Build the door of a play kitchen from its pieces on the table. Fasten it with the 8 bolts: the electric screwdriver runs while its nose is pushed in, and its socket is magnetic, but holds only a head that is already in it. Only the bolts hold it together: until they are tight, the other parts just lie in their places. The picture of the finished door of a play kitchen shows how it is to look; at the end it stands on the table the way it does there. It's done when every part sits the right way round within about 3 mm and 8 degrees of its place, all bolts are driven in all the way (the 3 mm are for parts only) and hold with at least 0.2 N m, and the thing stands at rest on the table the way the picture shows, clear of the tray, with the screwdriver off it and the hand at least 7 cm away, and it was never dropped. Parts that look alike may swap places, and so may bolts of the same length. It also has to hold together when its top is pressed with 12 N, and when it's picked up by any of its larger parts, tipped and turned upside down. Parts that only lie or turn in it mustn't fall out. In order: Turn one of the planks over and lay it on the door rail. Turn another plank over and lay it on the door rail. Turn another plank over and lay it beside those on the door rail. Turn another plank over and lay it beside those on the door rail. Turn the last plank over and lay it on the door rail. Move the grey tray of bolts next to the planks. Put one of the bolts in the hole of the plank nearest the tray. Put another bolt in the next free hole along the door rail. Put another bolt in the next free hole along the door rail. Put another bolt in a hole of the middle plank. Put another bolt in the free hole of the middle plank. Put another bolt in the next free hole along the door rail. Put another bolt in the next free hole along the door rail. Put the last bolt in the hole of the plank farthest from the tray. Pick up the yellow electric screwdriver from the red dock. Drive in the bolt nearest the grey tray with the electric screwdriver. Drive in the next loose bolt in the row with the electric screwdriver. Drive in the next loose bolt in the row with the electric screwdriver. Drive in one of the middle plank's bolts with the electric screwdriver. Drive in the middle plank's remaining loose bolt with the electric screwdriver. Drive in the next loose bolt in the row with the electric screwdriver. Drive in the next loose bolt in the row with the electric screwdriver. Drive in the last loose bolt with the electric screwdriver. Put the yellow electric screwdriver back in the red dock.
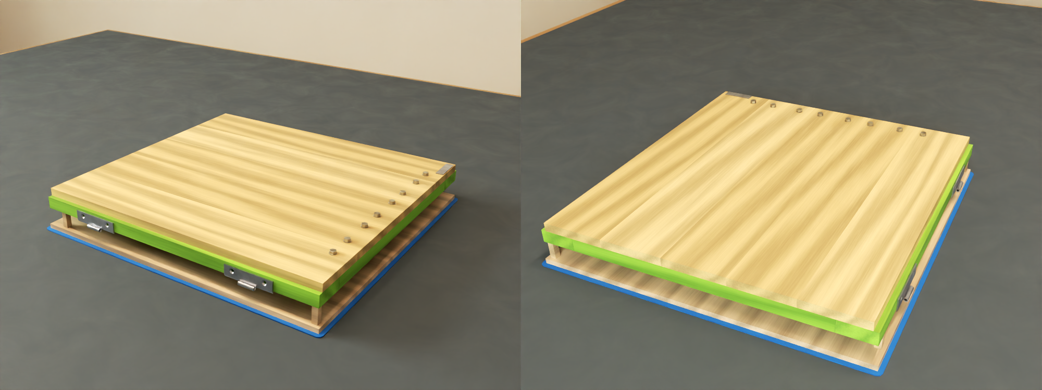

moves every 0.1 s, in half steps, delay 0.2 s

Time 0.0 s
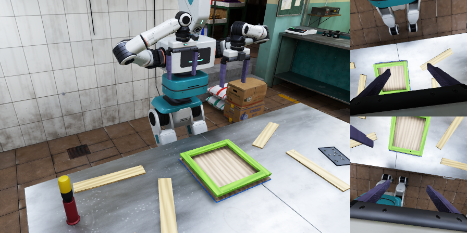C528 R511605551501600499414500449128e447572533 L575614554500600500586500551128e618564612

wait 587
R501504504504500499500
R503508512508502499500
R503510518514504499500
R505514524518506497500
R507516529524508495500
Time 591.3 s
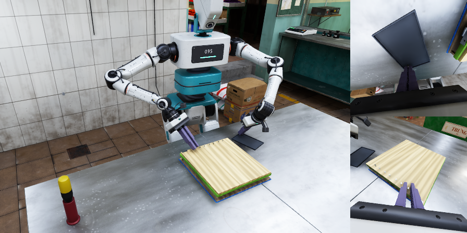C528 R530681511560569460445499416012e423615567 L598694566474583549411500454002e640603595

R515482505501490502500e505498490 L497476499498500501500
R534478515501476504500 L493458492492506507500
R557470525502460506500 L489452483484514515500
R574474535503448507500 L483468474475524525500
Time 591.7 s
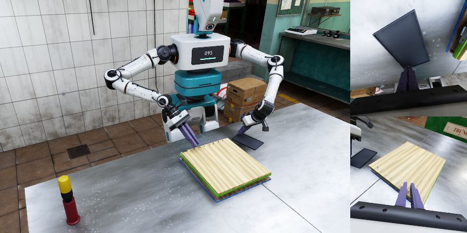C528 R532676511561570464450499413012e424614564 L597690566474584548411499454002e642597595

R585472535503442507500 L475482465468530534500
R588472538503438503500 L470492462463534536500
R586470539502438499500 L469494460458536534500
R582470539500440496500 L467492459454536531500
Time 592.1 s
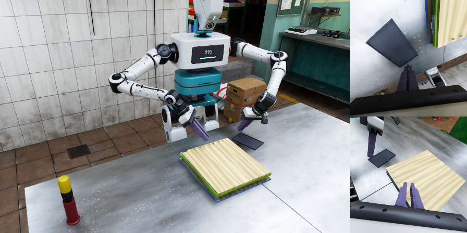C528 R549670518567574491488499401012e438619553 L593684560465586536407473475002e646597599

R575472537502444493500 L469490459453534529500
R558484527502456493500 L469490459453534527500
R539500517500472494500 L469490460451534524500
R519510510499486496500 L471488460450534520500
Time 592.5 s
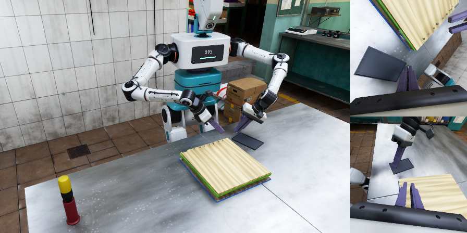C528 R566664527567571522531500405012e456624544 L586682551452586518415450514002e650601603

R505512502 L470488458449534518500
R499508498 L470488458446532517500
L471490460445532513500
L472488462444530509500
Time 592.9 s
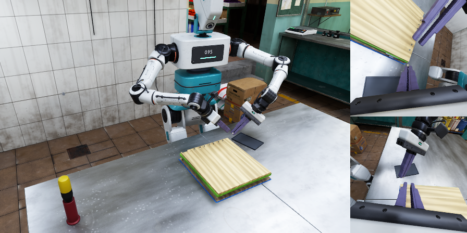C528 R570666528566570528540499408012e459625543 L579679542442581500431451554002e653606607

L471486460443530508500
L471486460444528505500
L475488463448524503500
L483490472462516502500
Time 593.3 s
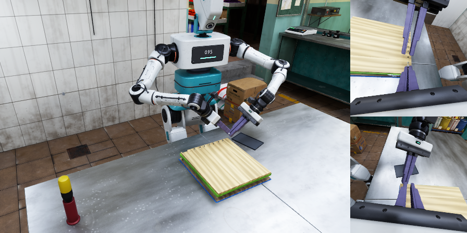C528 R570666528566570528540499408012e459625543 L573677534434573481451477584002e653613610

L489494483477510501500
L494498491487504501500
L499500496
L500500500
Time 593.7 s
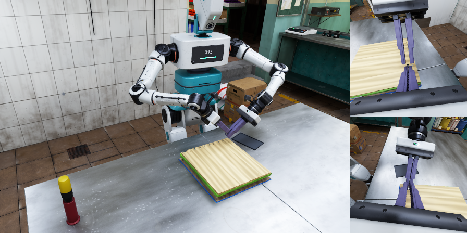C528 R570666528566570528540499408012e459625543 L569675528431566471461500592002e653616612

hold
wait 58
R500502500
R502508499
R504516499
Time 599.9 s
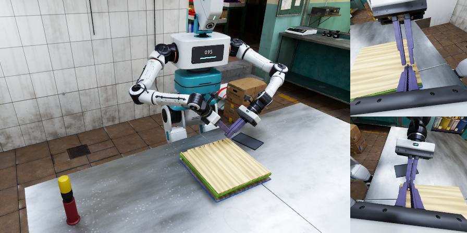C528 R570666528566570528540499408012e459625544 L569675528431566470461500592002e653616612

R504518499
R502514499
R500508500
hold
